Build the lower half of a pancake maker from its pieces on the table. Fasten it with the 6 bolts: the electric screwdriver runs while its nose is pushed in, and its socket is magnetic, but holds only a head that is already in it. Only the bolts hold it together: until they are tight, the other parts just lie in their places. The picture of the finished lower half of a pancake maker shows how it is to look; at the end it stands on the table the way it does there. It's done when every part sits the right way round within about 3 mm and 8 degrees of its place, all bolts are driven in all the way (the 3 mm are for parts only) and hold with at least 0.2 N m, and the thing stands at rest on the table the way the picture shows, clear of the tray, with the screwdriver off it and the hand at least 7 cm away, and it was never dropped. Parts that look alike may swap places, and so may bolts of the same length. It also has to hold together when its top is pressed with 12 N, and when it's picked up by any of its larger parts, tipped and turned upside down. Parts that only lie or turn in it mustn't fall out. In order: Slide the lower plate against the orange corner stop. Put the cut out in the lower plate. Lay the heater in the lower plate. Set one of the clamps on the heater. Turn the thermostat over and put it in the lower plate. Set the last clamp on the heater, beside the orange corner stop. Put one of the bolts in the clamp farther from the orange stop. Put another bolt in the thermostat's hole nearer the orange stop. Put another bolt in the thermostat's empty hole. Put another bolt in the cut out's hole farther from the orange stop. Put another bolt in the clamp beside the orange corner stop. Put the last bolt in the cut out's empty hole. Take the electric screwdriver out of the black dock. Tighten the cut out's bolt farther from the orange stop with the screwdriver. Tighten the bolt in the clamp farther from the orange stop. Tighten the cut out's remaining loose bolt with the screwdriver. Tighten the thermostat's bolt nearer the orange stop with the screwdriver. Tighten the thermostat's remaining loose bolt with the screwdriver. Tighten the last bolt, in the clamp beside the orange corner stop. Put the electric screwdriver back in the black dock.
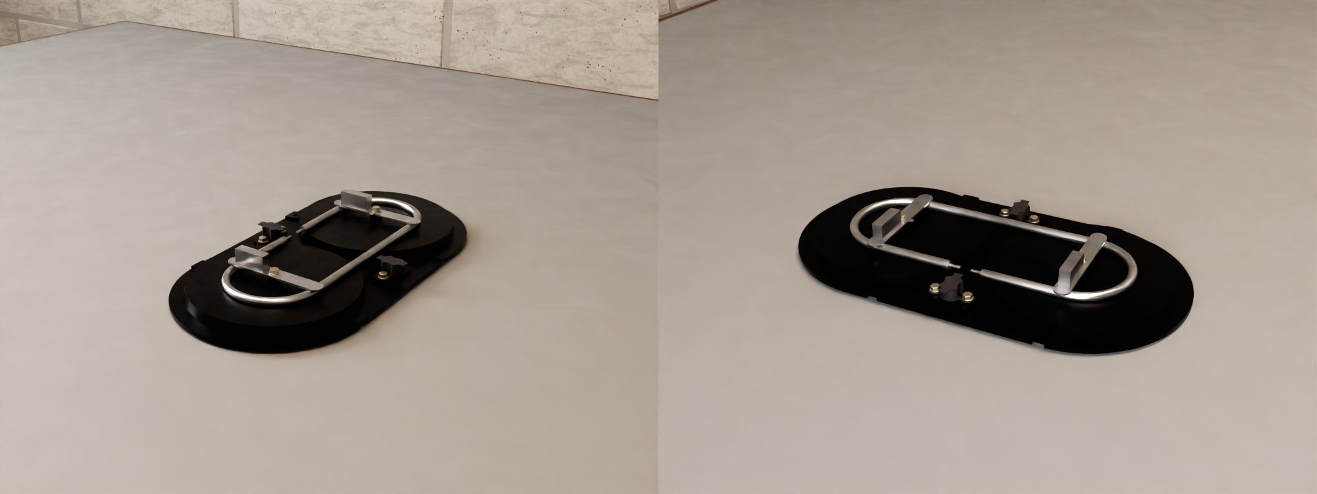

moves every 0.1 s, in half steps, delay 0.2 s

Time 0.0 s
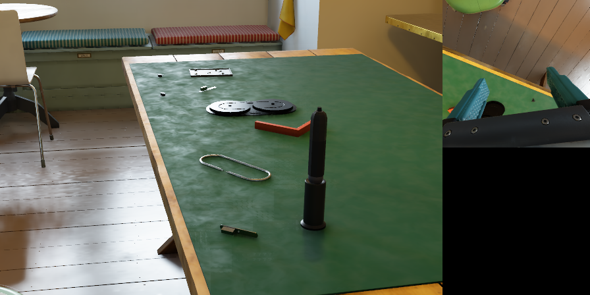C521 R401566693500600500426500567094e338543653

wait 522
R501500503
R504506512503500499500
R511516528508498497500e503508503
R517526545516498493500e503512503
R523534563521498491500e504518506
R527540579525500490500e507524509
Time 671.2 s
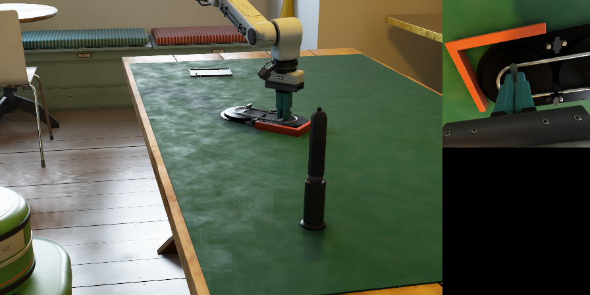C521 R542646693501600503415499553006e487562752

hold
hold
hold
hold
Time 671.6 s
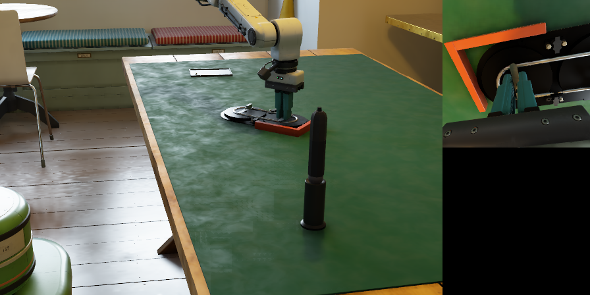C521 R543646693501600503415499553011e487562752

hold
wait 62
R498494499
R497486501
R498474506501496498500
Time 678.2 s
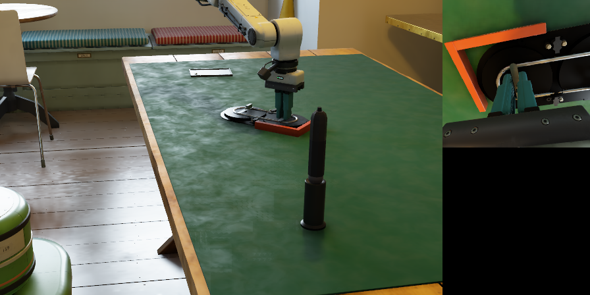C521 R543646693501600503415499553011e487562752

R495466513501488498508
R487462527500476500500e487492534
R477464543502462501500
R472466562503446499500
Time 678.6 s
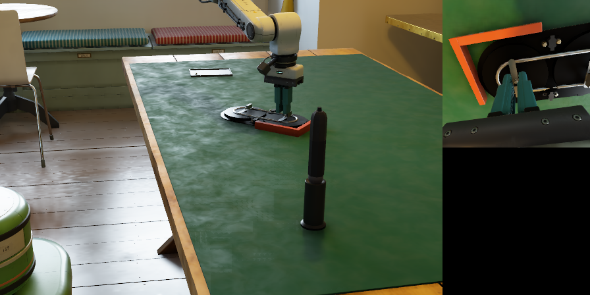C521 R542642695502600504413500550011e486560755

R468468571503436499500
R466470577504430501500
R464472576504430501500
R464472576504428501500
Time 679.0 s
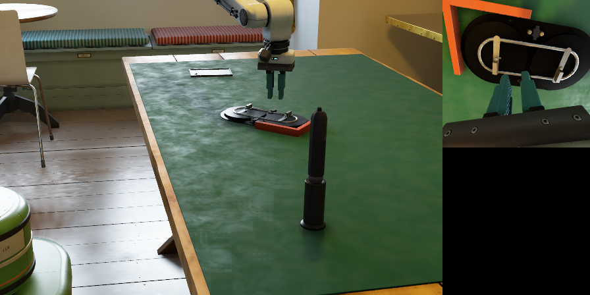C521 R536635706501600506401500517019e480558766

R463476578504428501500e449508553
R464482576504428501500
R464488576504428501500
R465490579503428503500
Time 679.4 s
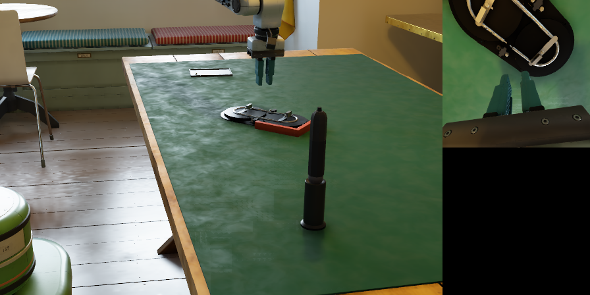C521 R529629722497600508406500466019e470558778

R465494579503428503500
R464498576503430503500
R463500574503430503500
R464500576500428504500e438518532
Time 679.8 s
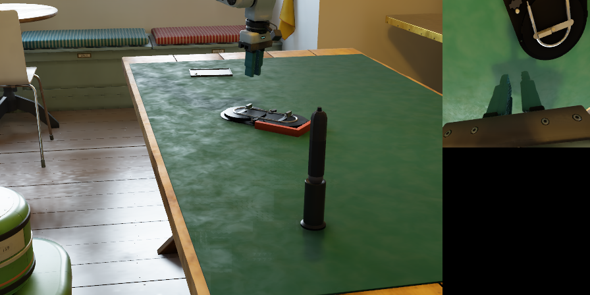C521 R521627738492599507436500423019e459560787

R465500579500428504500
R464500581500428504500
R463498580501430503500
R463498580501430503500
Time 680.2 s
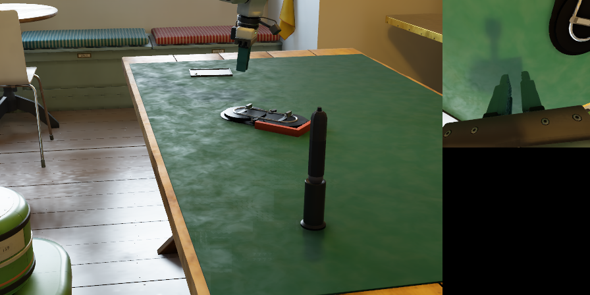C521 R513627754487599502482499402019e446563794

R464498581500428504500e436514516
R465500579499428504500
R463500578499430504500
R463500578499430504500
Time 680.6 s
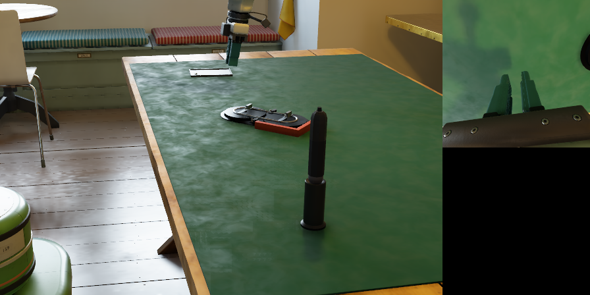C521 R506627771486599495533500406019e432565799

R465500579499428504500
R467502579497428501500
R465508579497430501500
R463514580497430501500e448522495
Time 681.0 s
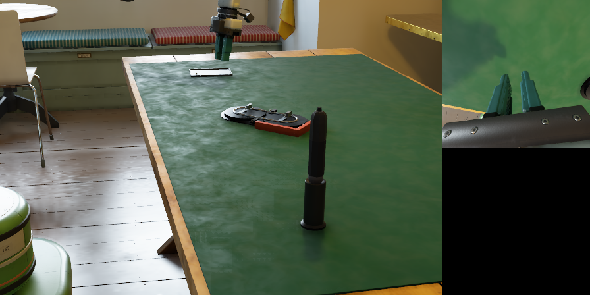C521 R497627789489598485580500440019e416568801

R463520580497428501500
R465526579497428501500
R466530577497430501500
R464532576496430500500
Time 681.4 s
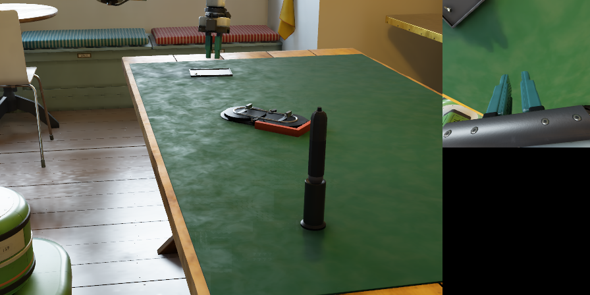C521 R489630805498598480599500487019e406573799

R464530576498430499500
R465534572498434499500
R469538563498442499500
R476538546498456499500
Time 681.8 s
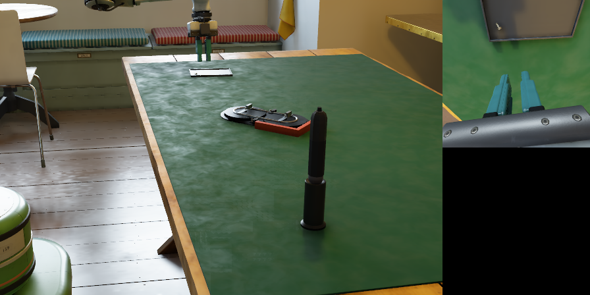C521 R483636819507597478595500531019e400576797

R484534530501470498500
R492526516501484498500
R496518505502494501500
R500508500
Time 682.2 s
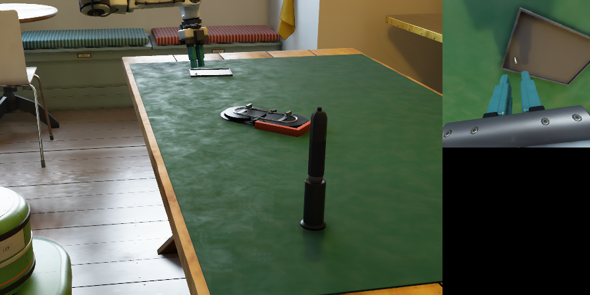C521 R478644829515597480579500561019e397580795

R501502498500500500500
hold
hold
hold
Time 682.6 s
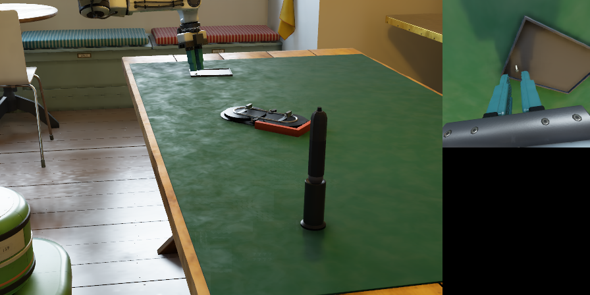C521 R477646830515597481577500563019e397581794

R500500500
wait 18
R500498500500500500497
R500498500500500500496
R502500501500502500509
hold
R501502503500502500497
R501502503500502500500
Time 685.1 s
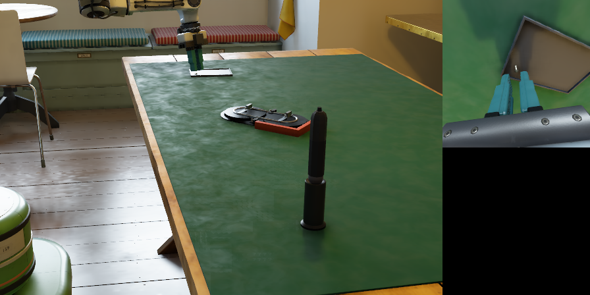C521 R477647830515597481578500563015e397581794

hold
R501500503500502500500
R501502503500504500500
R502506501502502501497
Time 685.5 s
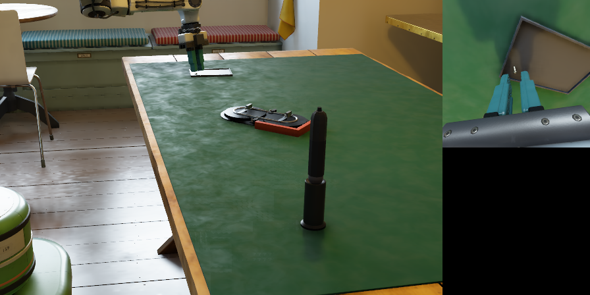C521 R478647831515597481579500561014e398581794

R503510499502502501500
R501512498
R500512500
hold
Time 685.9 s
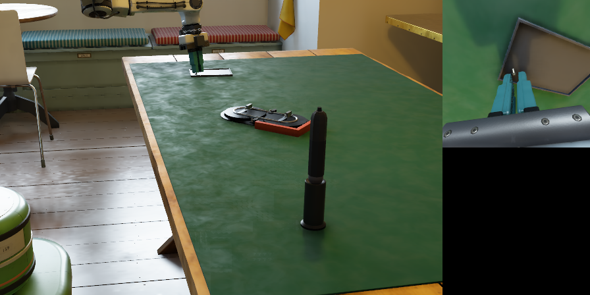C521 R478649831514597481580500560011e399581794

hold
R501500498500500500505
hold
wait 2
R498498499500500500505
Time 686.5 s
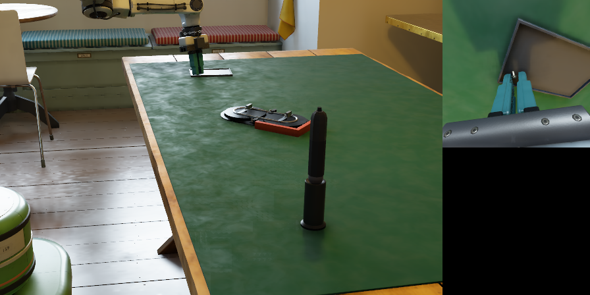C521 R478650831514597481580500560011e399581794

R498498499500500500497
hold
R500500500
R500500500500500500509
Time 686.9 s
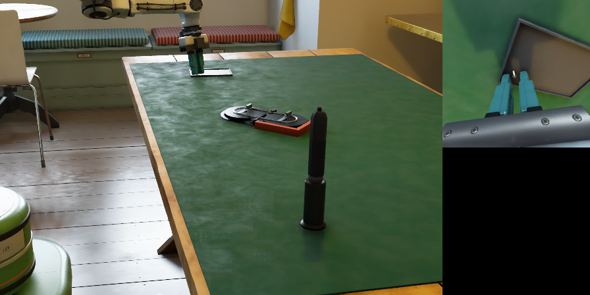C521 R478650831514597481580500560016e399581794

hold
R500500500500500500497
hold
hold
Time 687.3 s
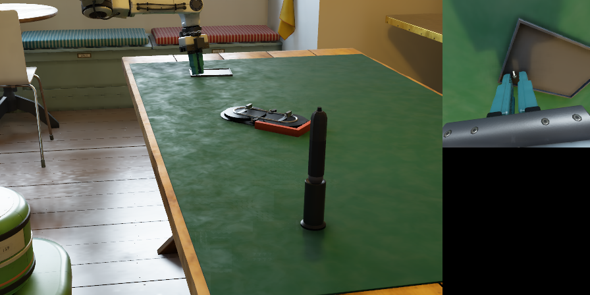C521 R478650831514597481580500560014e399581794

R500498500500500500497
R500498500500500500497
hold
R500500500
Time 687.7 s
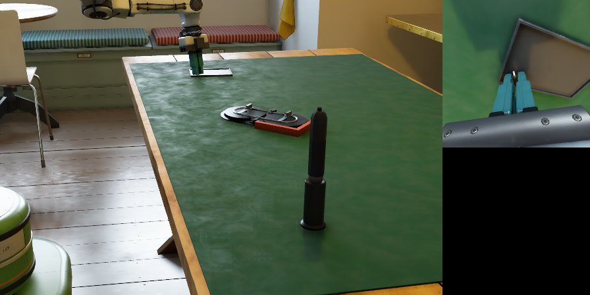C521 R478650831514597481580500560009e399581794

R500500500500500500507
R500500500500500500507
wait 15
R500496500
R498490499
R499478497500502500500
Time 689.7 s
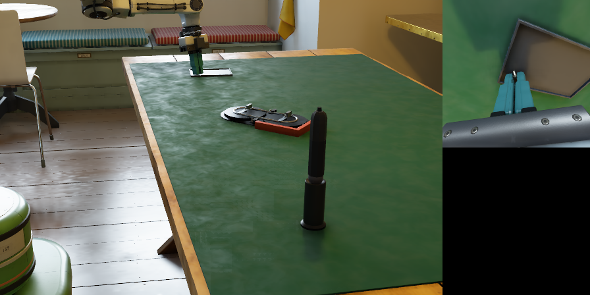C521 R478650831514597481580500560006e399581794

R502470494500506500500
R508464484500518500500
R511460472498532499500
R516462455498546499500
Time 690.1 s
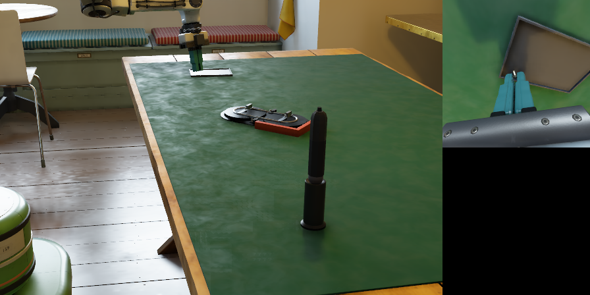C521 R478645830514597481582500558006e399579795

R520466443500558500500e515486510
R525468437500566500500
R525470437500568500500
R525472437500570500500
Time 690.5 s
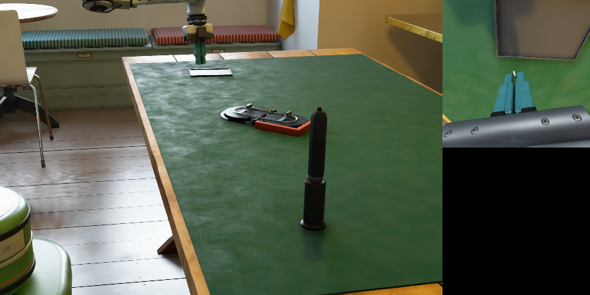C521 R482638820506597477597500525006e401576798

R523480436499570502500
R523486436497570501500
R524494434498570499500
R523498436500568500500
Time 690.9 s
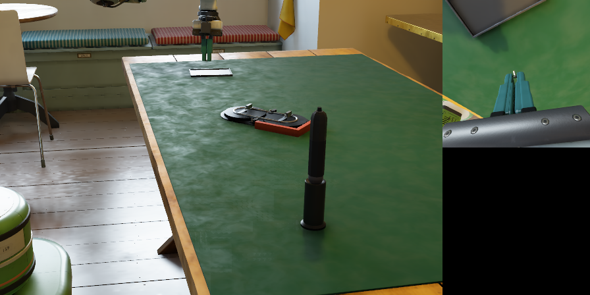C521 R487633809496597477598500482006e406572800

R523500436500568500500
R523498436500570500500e546494497
R523496436500570500500
R525496435500568500500
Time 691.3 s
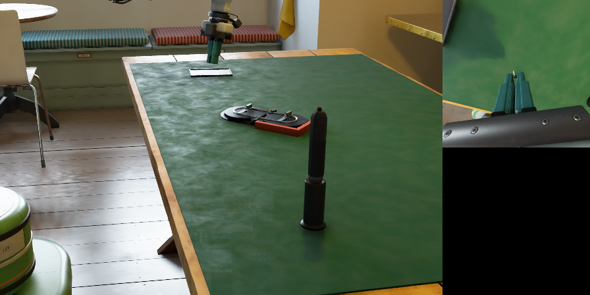C521 R492632796485597481577500436006e415569801

R525498437500568500500
R523500436498570499500
R523502436498570499500
R523508436500568500500
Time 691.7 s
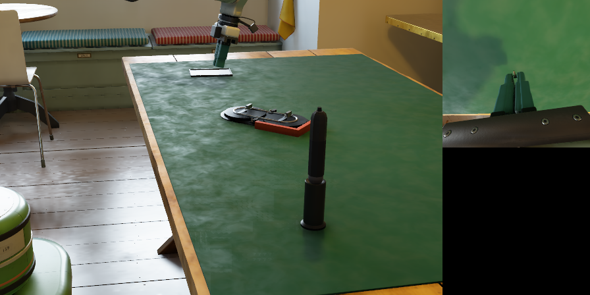C521 R497632781477597493531500405006e428566799

R524518434500568500500e552502482
R523530436500570500500
R525538437500570500500
R523542440501566498500
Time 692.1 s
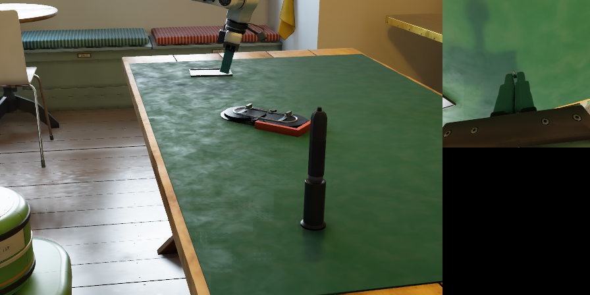C521 R502634769475597503487500401006e436565797

R521542441501562498500
R517540451500554500500
R515536461498542499500e528514477
R509530476498526499500
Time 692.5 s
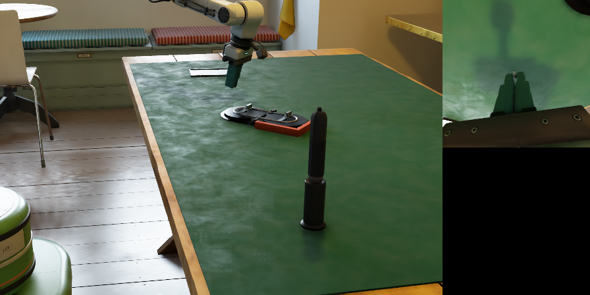C521 R507642757480597514443500418006e447566792

R505524487500512500500
R501518496
R501512498
hold
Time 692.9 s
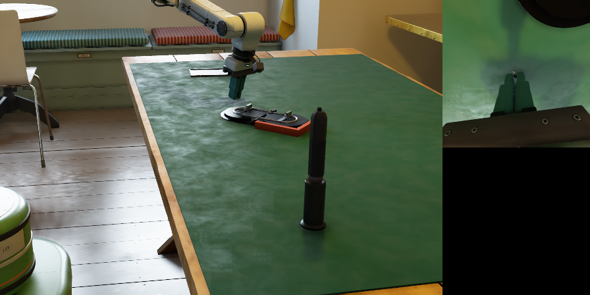C521 R509649751483597518426500432006e452569788

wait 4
R500500500500500500514
R500500500500500500508
hold
hold
hold
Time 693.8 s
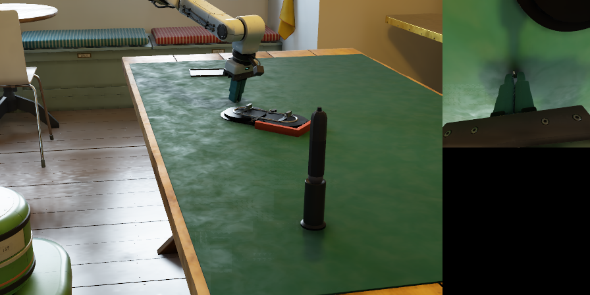C521 R509650751483597518426500432006e452569788

hold
hold
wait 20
R498500499498500499500
R498498495492500493500
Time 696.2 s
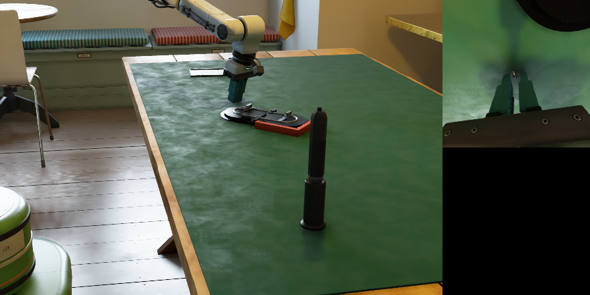C521 R509651751483597518426500432014e452569788

R496496488482500485500
R495494485476500478500
R495492485475500477500
R497494490482500485500
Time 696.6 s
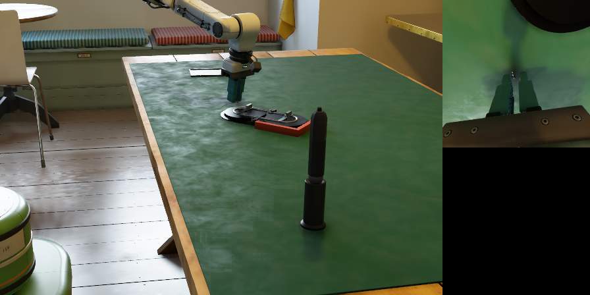C521 R509650749492599508426500432014e444571791

R500500496
R501504498
R500504500
hold
